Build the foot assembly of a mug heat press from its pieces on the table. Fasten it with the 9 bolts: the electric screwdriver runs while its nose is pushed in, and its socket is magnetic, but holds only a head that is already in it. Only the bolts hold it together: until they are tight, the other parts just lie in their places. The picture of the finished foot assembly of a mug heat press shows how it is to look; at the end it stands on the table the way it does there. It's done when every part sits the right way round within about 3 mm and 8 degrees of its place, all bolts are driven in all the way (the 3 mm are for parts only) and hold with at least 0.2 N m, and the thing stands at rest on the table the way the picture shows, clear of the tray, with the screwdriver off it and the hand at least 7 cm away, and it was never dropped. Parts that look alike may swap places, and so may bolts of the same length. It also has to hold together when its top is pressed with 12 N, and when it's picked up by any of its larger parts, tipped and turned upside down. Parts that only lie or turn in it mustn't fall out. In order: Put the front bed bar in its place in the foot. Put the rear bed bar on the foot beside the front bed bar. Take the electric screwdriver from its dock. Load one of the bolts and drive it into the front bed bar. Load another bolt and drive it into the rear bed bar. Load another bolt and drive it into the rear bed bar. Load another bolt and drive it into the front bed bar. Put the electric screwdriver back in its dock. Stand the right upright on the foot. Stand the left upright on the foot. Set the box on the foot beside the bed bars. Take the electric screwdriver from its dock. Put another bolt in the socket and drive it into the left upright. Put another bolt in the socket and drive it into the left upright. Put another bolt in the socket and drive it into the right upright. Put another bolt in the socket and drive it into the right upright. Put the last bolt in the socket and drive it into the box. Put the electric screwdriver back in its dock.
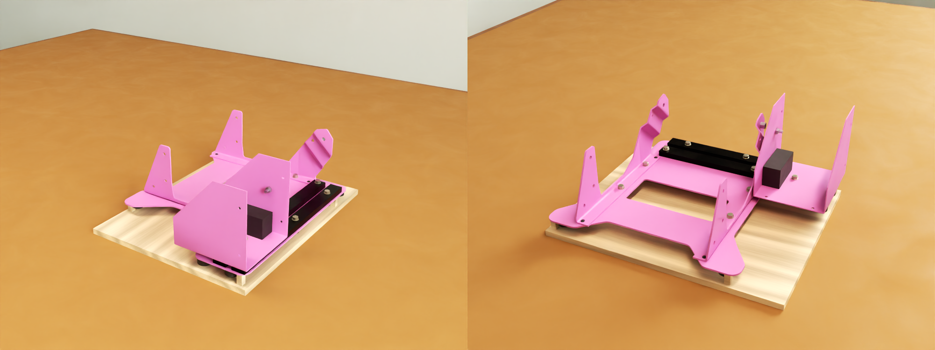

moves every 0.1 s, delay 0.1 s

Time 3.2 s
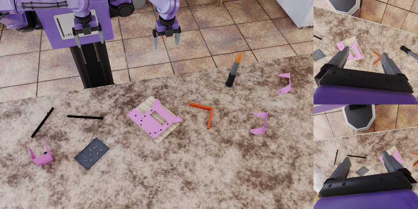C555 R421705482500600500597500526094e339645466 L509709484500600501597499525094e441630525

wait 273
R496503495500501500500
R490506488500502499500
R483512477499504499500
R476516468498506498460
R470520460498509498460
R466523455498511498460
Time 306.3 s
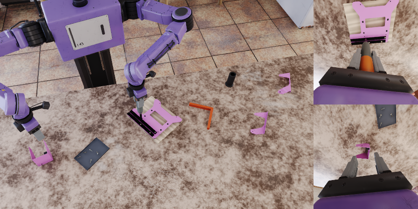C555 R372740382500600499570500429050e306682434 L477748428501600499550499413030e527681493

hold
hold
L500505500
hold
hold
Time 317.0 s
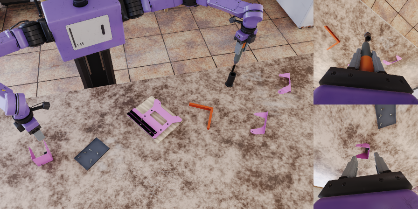C555 R372740382500600499570500429050e306682434 L604727491500600500583499556030e541683545

hold
hold
hold
hold
hold
hold
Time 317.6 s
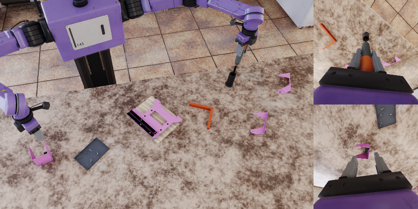C555 R372740382500600499570500429050e306682434 L605730492501600500582499557030e541683546

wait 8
L499501500
L499509501
L498519501
L498528502
L498533501
L499534501
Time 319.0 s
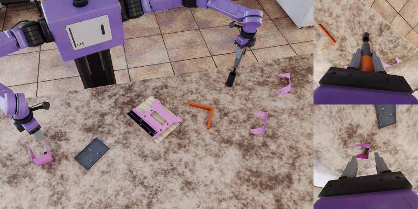C555 R372740382500600499570500429050e306682434 L605736492501600500582499557030e541686547

L499531500
L499527500
L499521501
L499513501
hold
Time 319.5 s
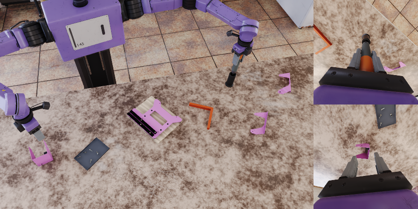C555 R372740382500600499570500429050e306682434 L604748492501600500582499557030e541688547

hold
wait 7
L500499500
L500500501
L500501501
L500502501
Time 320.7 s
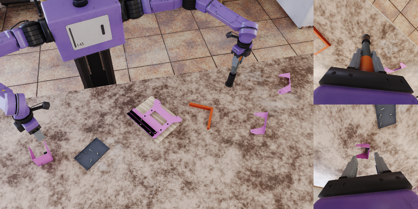C555 R372740382500600499570500429050e306682434 L604749492501600500582499557030e541688547

L499502500
L499502500
L499502500
L499503501
L499503501
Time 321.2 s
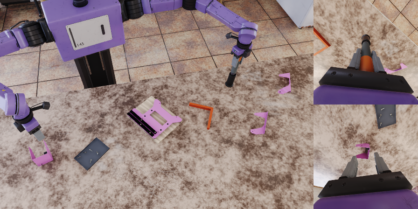C555 R372740382500600499570500429050e306682434 L604751492501600500582499557030e541688547

L500503500
L500502500
L500502500
hold
L499501500
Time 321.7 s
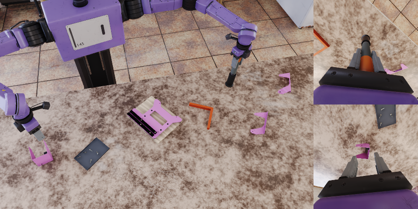C555 R372740382500600499570500429050e306682434 L605752493501600500582499557030e541689547

L499502500
L499502500
L499502500
L499497500
hold
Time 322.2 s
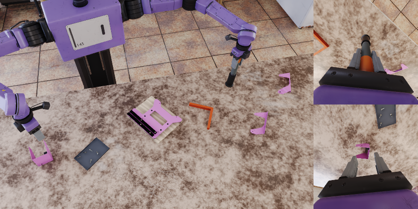C555 R372740382500600499570500429050e306682434 L605753492502600500582499557030e541689547

hold
hold
hold
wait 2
L499499500500500500520
L499500500
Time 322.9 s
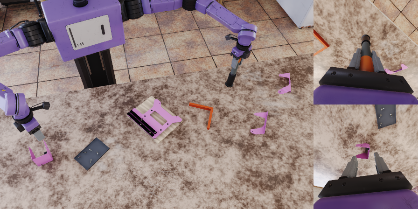C555 R372740382500600499570500429050e306682434 L605753492501600500582499557030e541689547

hold
hold
hold
L500494501
L500484500
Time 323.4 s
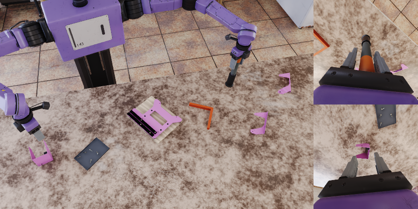C555 R372740382500600499570500429050e306682434 L604753492501600500582499557050e541689547

L500470500
L500459501
L500453501
L500451501
L500454500
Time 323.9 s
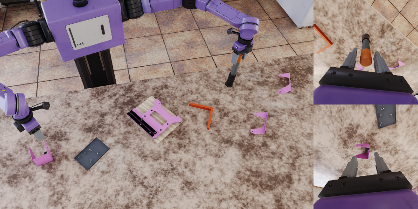C555 R372740382500600499570500429050e306682434 L604741493501600500582499557050e541687548

L500460500
L500471500
L500483500
hold
hold
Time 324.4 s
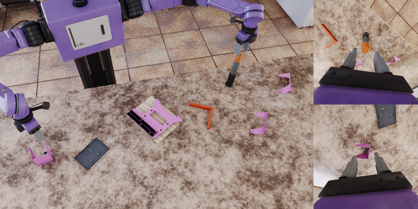C555 R372740382500600499570500429050e306682434 L604726493501600500582499557050e540683546

hold
hold
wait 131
R499500500 L499500498 B500500497
R495500501500501500500 L499500494500501500500 B500500491
R490500502500502500500 L497499486500502500500 B500500482
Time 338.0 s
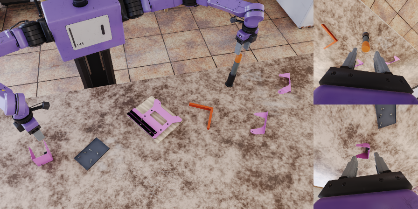C555 R371740382499600499570500428050e305682435 L604726491501600500583499556050e541683545

R483500504500503500500 L495499478500503500500 B500500475
R479500505500504500500 L493498472500504500500 B500500468
R478500506500504500500 L492499471500504500500 B500500462
R479500507500504500500 L491500471500504500500 B500500454
R480500509500504500500 L491500472500504500500 B500500448
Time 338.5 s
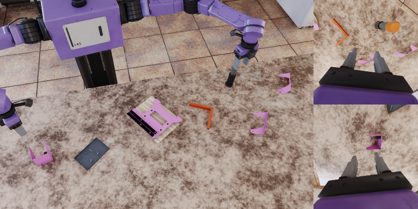C555 R347740390499600499557500418050e291685453 L595726458501600500591499542050e541680522

R480501509500505500500 L489500472500504500500 B500500443
R482500510 L488499475500504500500 B500500438
R483500509500504500500 L488499477500504499500 B500500432
R485500510500503500500 L488499479500504500500 B501500427
R486500511500504500500 L487500480500504500500 B501500423
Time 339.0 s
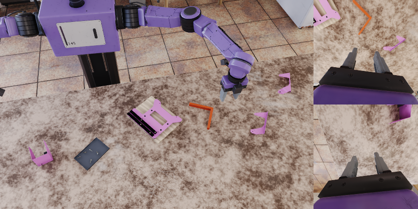C555 R316740409500600499535499406050e278688479 L573726414501600500598499518050e536679492

R488500510 L487500483500503500500 B500500419
R489500510501503500500 L487500485499503500500 B500500416
R491500510 L488499489 B500500413
R493500509500502500500 L490499491499502500500 B501500411
R495500508500502500500 L490500492 B500500409
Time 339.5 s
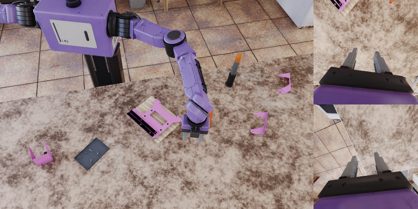C555 R282740444500600500503500400050e270691523 L527726365501600500599499485050e518678452

R497500506 L492500494500502500500 B500500409
R498500505 L494500497 B500500409
L497499499 B501500409
B501500410
B500500411
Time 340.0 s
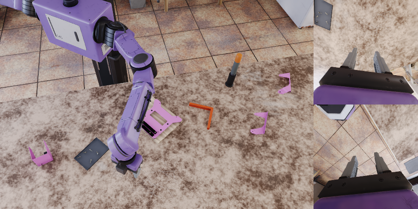C555 R261740494500600500466500406050e279693576 L461726332500600500587499450050e479678414

R501500498 L503500501 B500500413
R501500497 L506499502500499500500 B500500416
R501500495500499500500 L509499502 B501500419
R501500492 L511500501500498500500 B500500423
R501499490500498500500 L514500500500498500500 B500500427
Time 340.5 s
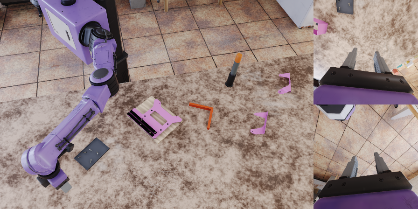C555 R258740536500600500441500419050e298692610 L405726325500600499569499428050e445678398

R500499488500498500500 L517500500500497500500 B500500432
R499499487500497501500 L520499500 B501501437
R498500485500497500500 L521500498500497500500 B501501443
R497500483500497500500 L523501497500497500500 B500501449
R496500482500497500500 L524501496500496500500 B500501455
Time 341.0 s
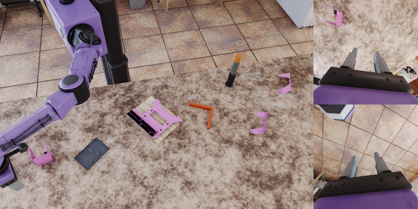C555 R262740561500600500429500430050e312690625 L371726328500600499557499418050e425678393

R496499481500496500500 L526500496500496500500 B500501462
R496499480500496501500 L528500495500496500500 B500501469
R495499479500496500500 L528500494500496500500 B500501476
R494500478500496500500 L530501493500496500500 B500501483
R494500478500495500500 L531500493500496500500 B501501491
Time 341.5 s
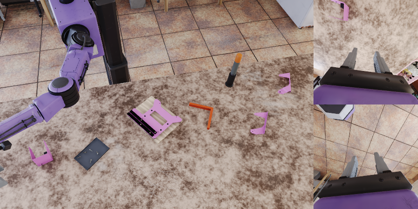C555 R264740570500600500424500435050e320686633 L358726330500600499551499414050e416680391

R494500478500495500500 L531500493500496500500 B499501497
R494499479500496501500 L528500494500496500500 B493501500
R496499484500497500500 L523500495500496500500 B483501501
R499499489 L518499498 B473500503
R501499493499498501500 L516497500500498500500 B464500506
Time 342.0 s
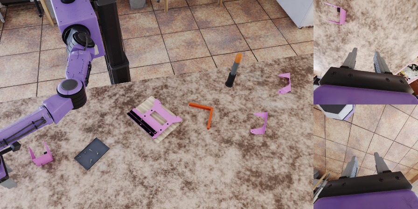C555 R268740567500600501426501432050e322682631 L370727331500600499554499416050e426682393

R501499493499498501500 L515498499 B456500508
L510499499500499500500 B448500506
R500499497 L506500499 B441499507
B435499506
R501499501 L502499502 B431499505
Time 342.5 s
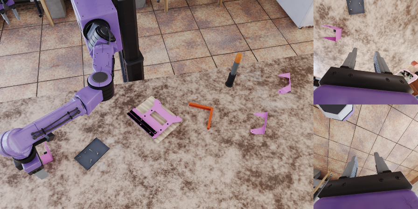C555 R292740574499600500428500430050e345681640 L400726340500600499556499417050e454683404

R501499503 L499499502 B428499503
L497499502 B426499503
R500500503 B425499503
R501500503 L497500501 B425499502
R501500503 L498500501 B427499502
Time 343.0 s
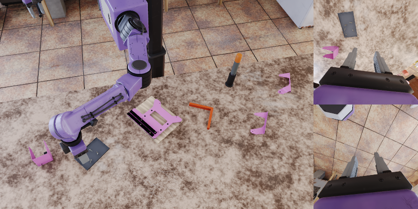C555 R326740589499600500428500430050e379681654 L435726355500600499557499418050e489683418

R501500503500501500500 L497500501500501500500 B431499500
R500500503 L496500501 B436499500
L495500501 B442499499
R498501502 L495501500 B449499499
L496500500 B457499498
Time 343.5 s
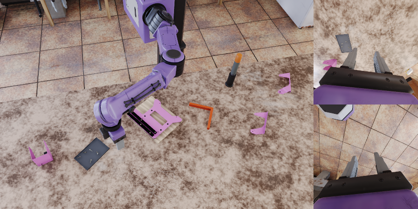C555 R355740602499600500428499430050e408682667 L464726368500600499556499417050e518682431

R499501501 L496501500 B465499498
R499501501 B474499498
B484499498
L497501499
R497501497 L500501498 B499499504
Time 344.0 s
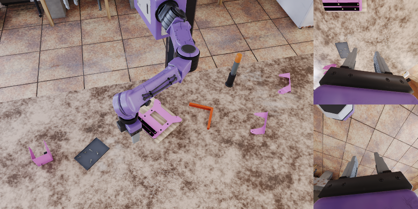C555 R367740607499600500428499431050e420682672 L473726373500600499556499417050e528682436

R496501490501499500500 L509501497500499500500 B500499515
R495500481501497500500 L524500495500497500500 B500499528
R497498472500495500500 L540500494500495500500 B500499540
R497498467500494500500 L547501494500494500500 B500499549
R497500466500493500500e483495476 L546501496500493500500 B500499557
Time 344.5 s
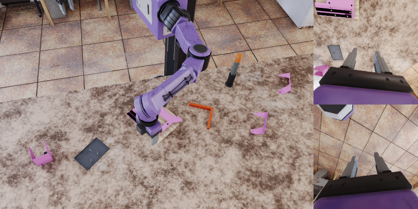C555 R362740585499600500439500421050e406679657 L503726370501600499567499426050e547685439

R498500469500494500500 L541501500500494500500 B501499564
R499500473500494500500 L537500503500494500500 B501499571
R501500475499495500500 L534500505501495500500 B500499578
R503499477499496500500 L531500505501495500500 B500499582
R505499481499496501500 L527500506 B500499585
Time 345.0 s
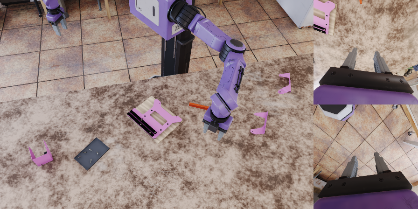C555 R365740537500600500468500405050e385678618 L568726378500600499588499452050e586691458

R504499486 L520500506500497500500 B500499586
R502500491 L513499506 B500499586
R501500496500499500500 L506499504 B501499584
R500500500 L500499502 B501499581
R498500503500500500500 L495500498500501499500 B501499578
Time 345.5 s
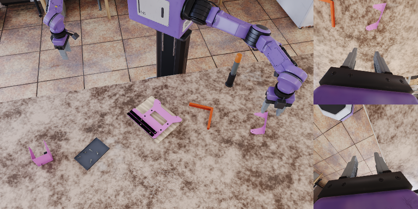C555 R384740492499600500500500400050e377677576 L627726407500600499598500483050e617694487

R496500507500501500500 L491500494 B501499572
R493500511500503500500 L487500491500502499500 B501499565
R489500514500504500500 L483499486500503500500 B500499557
R486500516500504500500 L478499481500504500500 B500499548
R483500519500505500500 L475499477500505500500 B501499538
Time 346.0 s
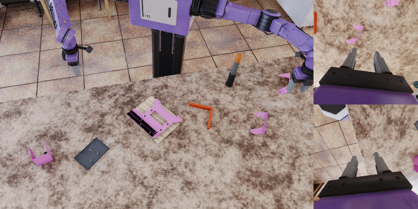C555 R401740470499600500518500402050e378678551 L656726432501600500600499502050e632691510

R481500521500505500500 L472499473500506500500e491487480 B501499527
R478501523500506500500 L469499470500506500500 B501499517
R478501524500506500500 L468499469500506500500
R478500524500506500500 L469498470499506500500
R482500520500505500500 L473499474499505500500
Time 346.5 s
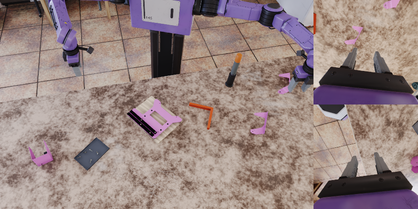C555 R399740472499600499517499401050e376681552 L653726429501600500600499500050e632686510

R488500515501504500500 L481500482500504500500
R494500509 L490500489
L496500495
R499500502
L499500500
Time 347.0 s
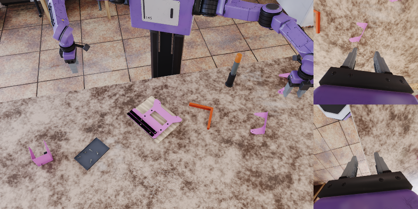C555 R395740477499600500512500401050e375683558 L647726423501600500600499495050e629683504

hold
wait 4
B500500500
hold
hold
hold
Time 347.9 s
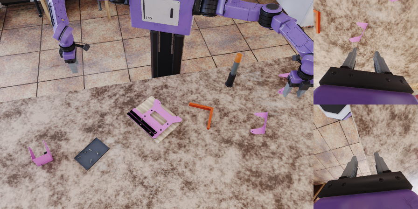C555 R395740477499600500512500401050e375683558 L646726423501600500600499495050e629683504

hold
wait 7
L500504501500501500500
L499513502500502500500
L498525504500504500494
L497536506500506500500
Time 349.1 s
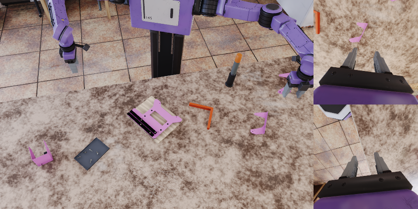C555 R395740477499600500512500401050e375683558 L646729423501600500600499494044e629684505

L497545507500509500500
L496553508500512500500
L496558508500513501500
L495561508499514501500
L495561507499514501500
